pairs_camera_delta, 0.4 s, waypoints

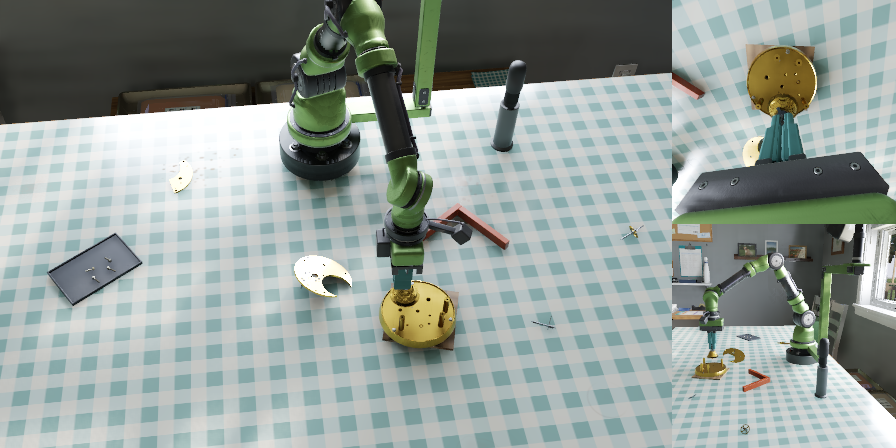R 111 93 1366, 1 66 75, 4 75 -66, 5. Camera 1974, 0 -65 -76

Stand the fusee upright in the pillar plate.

position x=-5 y=+16 z=+18 rotation rx=+0.0 ry=+0.0 rz=+0.1 grip=-4
